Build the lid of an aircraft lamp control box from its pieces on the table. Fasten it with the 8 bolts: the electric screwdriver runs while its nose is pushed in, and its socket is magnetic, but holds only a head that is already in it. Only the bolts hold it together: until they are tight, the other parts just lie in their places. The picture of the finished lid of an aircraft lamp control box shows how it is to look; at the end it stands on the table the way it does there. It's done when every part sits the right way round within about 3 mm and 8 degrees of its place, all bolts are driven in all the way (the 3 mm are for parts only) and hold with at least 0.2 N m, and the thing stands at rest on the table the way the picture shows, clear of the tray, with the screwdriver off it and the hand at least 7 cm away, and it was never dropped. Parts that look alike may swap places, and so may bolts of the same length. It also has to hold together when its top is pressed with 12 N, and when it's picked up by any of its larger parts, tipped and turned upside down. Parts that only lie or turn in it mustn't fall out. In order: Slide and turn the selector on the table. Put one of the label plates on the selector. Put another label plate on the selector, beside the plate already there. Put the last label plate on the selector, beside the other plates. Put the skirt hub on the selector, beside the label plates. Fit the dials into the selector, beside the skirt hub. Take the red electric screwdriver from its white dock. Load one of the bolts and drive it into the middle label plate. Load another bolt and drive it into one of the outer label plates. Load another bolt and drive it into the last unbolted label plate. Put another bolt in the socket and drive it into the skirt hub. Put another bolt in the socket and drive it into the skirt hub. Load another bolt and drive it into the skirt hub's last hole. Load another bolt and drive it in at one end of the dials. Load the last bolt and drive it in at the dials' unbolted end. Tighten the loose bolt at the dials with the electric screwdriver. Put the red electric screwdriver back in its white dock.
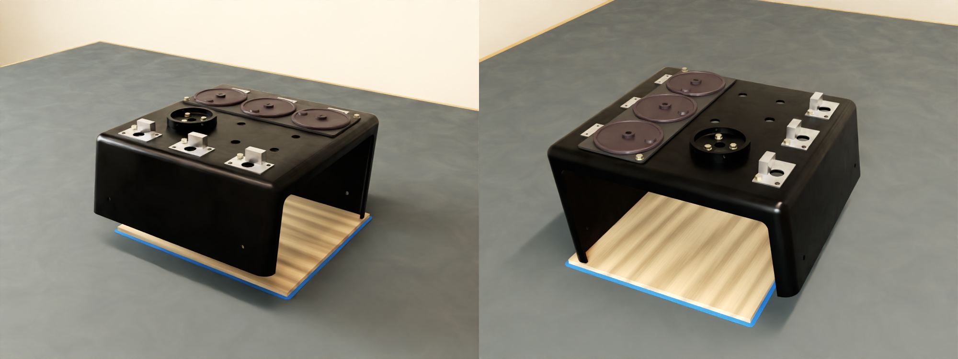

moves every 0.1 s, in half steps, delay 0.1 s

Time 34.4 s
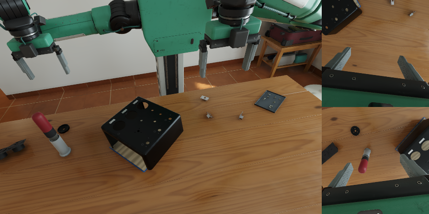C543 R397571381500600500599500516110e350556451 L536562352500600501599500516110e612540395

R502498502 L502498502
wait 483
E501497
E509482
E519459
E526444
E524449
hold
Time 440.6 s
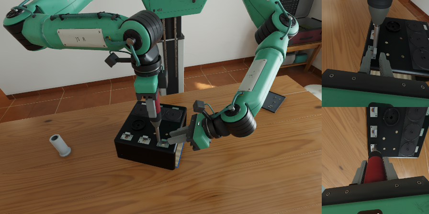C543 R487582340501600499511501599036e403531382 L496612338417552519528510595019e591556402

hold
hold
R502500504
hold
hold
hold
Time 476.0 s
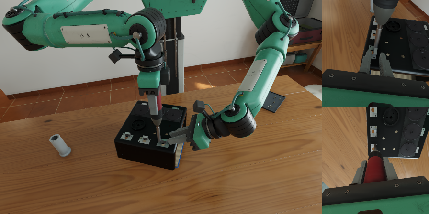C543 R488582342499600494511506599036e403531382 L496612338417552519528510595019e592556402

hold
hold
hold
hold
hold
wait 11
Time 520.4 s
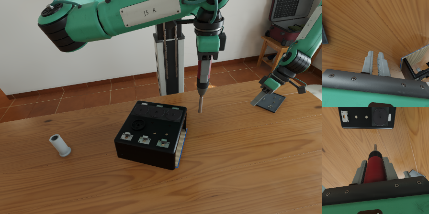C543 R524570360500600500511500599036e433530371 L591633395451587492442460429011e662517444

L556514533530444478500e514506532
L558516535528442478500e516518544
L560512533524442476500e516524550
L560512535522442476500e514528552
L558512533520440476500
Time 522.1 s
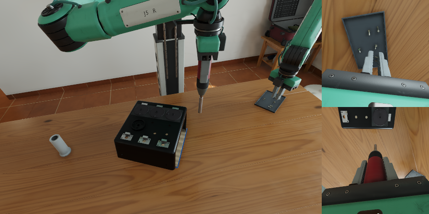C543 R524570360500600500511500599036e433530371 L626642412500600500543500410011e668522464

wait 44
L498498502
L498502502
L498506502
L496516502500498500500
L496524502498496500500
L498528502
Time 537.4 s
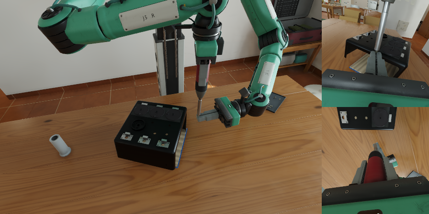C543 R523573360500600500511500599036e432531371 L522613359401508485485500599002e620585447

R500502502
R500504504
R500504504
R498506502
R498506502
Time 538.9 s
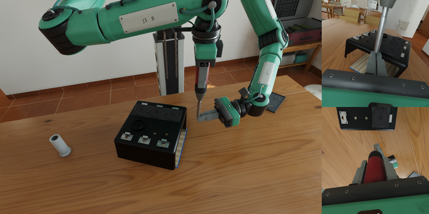C543 R523574360499600500511500599036e432532372 L522613359402509485485500599001e620585447

hold
hold
hold
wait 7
R498498502 L498498502500500500514
L498498502500500500507
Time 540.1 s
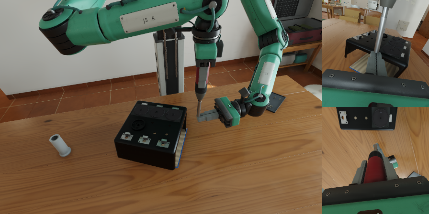C543 R523574360499600500511500599036e432532372 L522613359402508485485500599001e620585447

hold
R500494500
R500494502
R500492502
R498488502 L500498504500500500497
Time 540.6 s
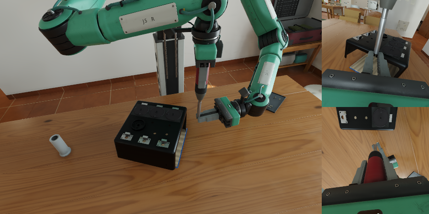C543 R523575360500600500510500599036e432532372 L522613359402508485485500599010e619585447

R498482500 L500498504500500500497
R498478500 L500502504500500500497
R498480500 L500504504
R498488502 L500500502
hold
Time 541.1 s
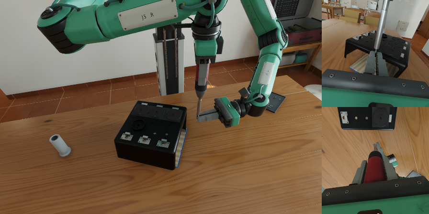C543 R523572359500600500511500599036e432531371 L522613360401508485485500599004e619585447

hold
hold
hold
hold
hold
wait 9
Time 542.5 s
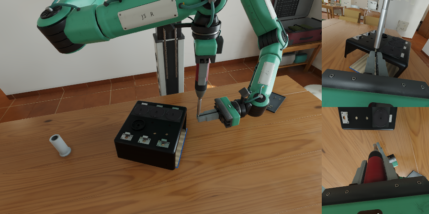C543 R523572359500600500511500599036e432531371 L522613359401508485485500599004e619585447

hold
hold
hold
hold
hold
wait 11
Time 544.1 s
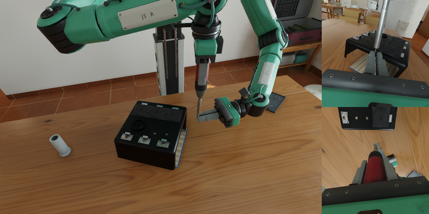C543 R523572359500600500511500599036e432531371 L522613359401508485485500599004e619585447

hold
hold
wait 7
R500494502 L502498502
R498488502 L508496504
R488486502 L522498508502500498507
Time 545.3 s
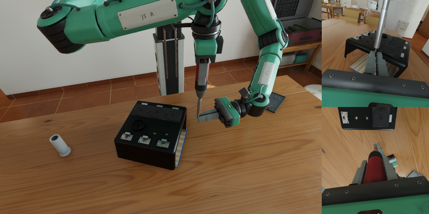C543 R523572359500600500511500599036e432531371 L522613359401508485485500599004e619585447

R466490498 L540498512508500498500
R444496493 L552502518520498494500
R424498491 L558508527540494490500
R414498491 L558512535554490487500
R412496491 L558518539560488485500
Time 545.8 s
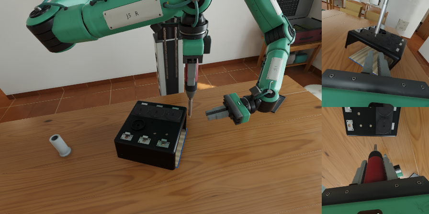C543 R513570358500600500511500599036e422530374 L533614363402515485483485597011e629580451

R414496493e426490527 L556518539560486485500
R414498493 L556518539560482485500
R414500493 L558516539560480485500
R414500491 L558516539560478485500
R414500491 L558516537558476485500
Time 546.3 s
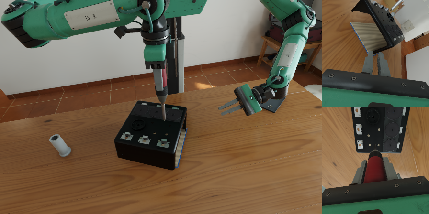C543 R490571355500600500511500599036e402529382 L548619372408536485465441573011e645566454

R414500489 L556518537556474483500e542438498
R412498489 L558518537554470483500
R412496487 L560518537554468483500
R416498489e448482542 L560518541552466482500
R420502491 L562514539550464482500
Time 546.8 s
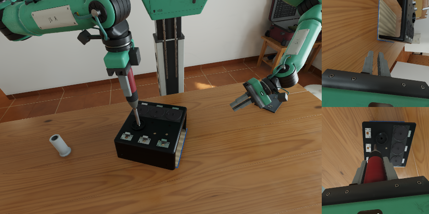C543 R468572352500600500510500599036e384527393 L563624381419557487442423525011e657550456

R436508493 L562514539550462482500
R464516498 L560516537548460482500
R488516500 L560518537546458482500
R500512502 L562516537544456482500
L562516537542454480500
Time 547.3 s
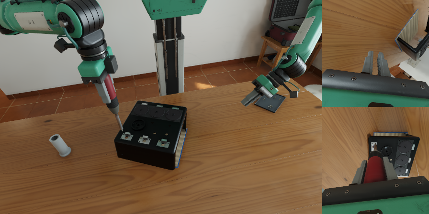C543 R454575350500600500511500599036e376525401 L579629391433574489432434469011e663537459

R502500504 L560516537538452480500
L558516537536450480500
L560514539536448480500e510472510
L560514539534448480500
L558516537530446478500
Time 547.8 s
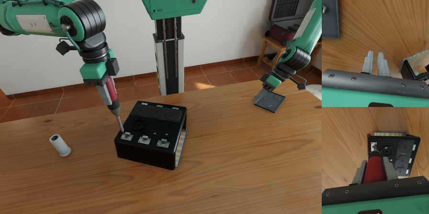C543 R455577350500600500511500599036e376526401 L595633400452587492447464423011e667529463

L558516537526446478500
L562516537526444478500
L562516539524442478500
L562514539520442478500
L560510539516442476500
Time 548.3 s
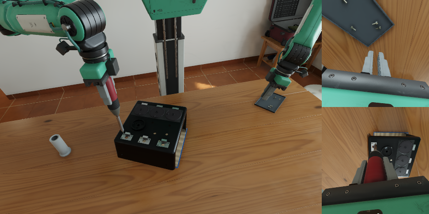C543 R455576350500600500511500599036e376526401 L611638409473596496488492401011e669525469

L560510539514440476500
L560510539512442476500e504492516
L556510535508446478500
L546508526506456482500
L532506520504470488500
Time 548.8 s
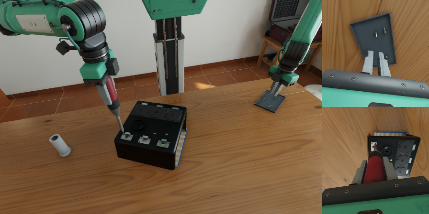C543 R455576350500600500511500599036e376526400 L626641418494600499538501408011e670523475

L520502512502482492500
hold
hold
hold
hold
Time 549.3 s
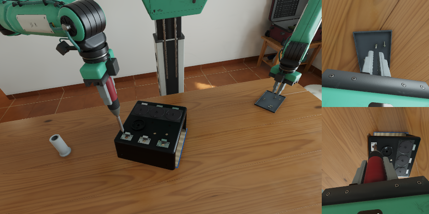C543 R455576350500600500511500599036e376526400 L631642421501600500552500415011e670523477

hold
hold
hold
hold
hold
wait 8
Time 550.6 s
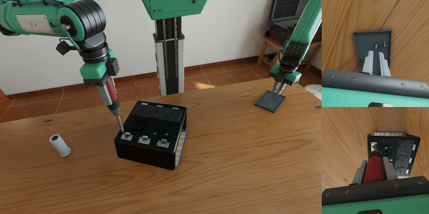C543 R455576350500600500511500599036e376526400 L631642421501600500552500415011e670523477

hold
hold
hold
hold
hold
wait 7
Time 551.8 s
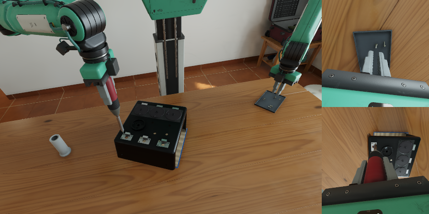C543 R455576350500600500511500599036e376526400 L631642421501600500552500415011e670523477

hold
hold
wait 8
L500502502500498500500
L500508502500496500500
L500516502500492500500
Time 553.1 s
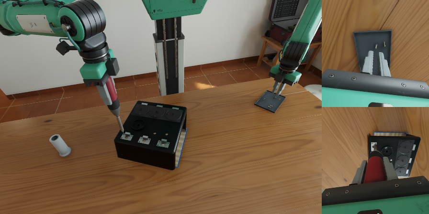C543 R455576350500600500511500599036e376526400 L631642421501600500552500415011e670523476

L500524502498486500500
L500528500498486500500
L500528502
L500522502
L500516504
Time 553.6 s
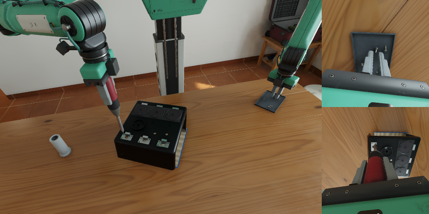C543 R455576350500600500511500599036e376526400 L631648421501600500560500420011e669526474

L500510502500500500500
hold
hold
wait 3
L498500502500500500489
hold
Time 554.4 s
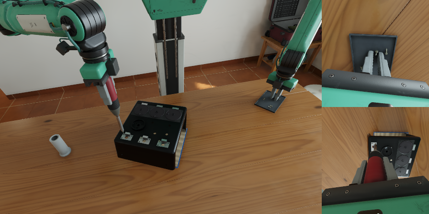C543 R455576350500600500511500599036e376526400 L632651421500600500560500420011e669528473

hold
hold
hold
hold
hold
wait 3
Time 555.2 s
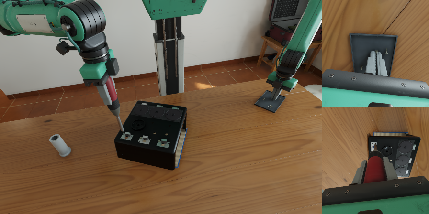C543 R455576350500600500511500599036e376526400 L631651421500600500560500420002e669528473

hold
hold
hold
hold
hold
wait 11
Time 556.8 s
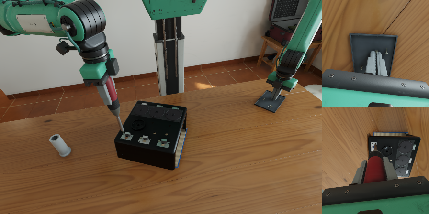C543 R455576350500600500511500599036e376526400 L631651421500600500560500420002e669528473

hold
hold
hold
hold
hold
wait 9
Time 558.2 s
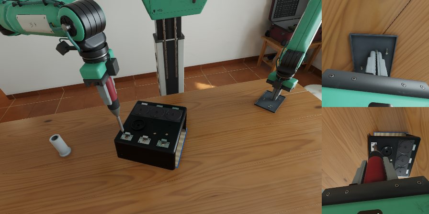C543 R455576350500600500511500599036e376526400 L631651421500600500560500420002e669528473

hold
hold
hold
hold
hold
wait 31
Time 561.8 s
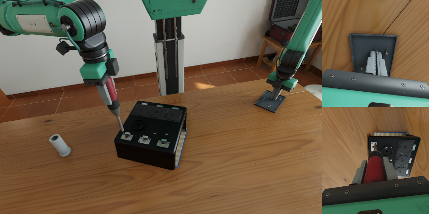C543 R455576350500600500511500599036e376526400 L631651421500600500560500420002e669528473

hold
hold
hold
hold
hold
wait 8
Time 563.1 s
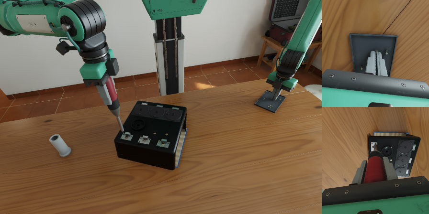C543 R455576350500600500511500599036e376526400 L631651421500600500560500420002e669528473

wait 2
R500500502
R498506504
R498508504
R498508504
R500504504
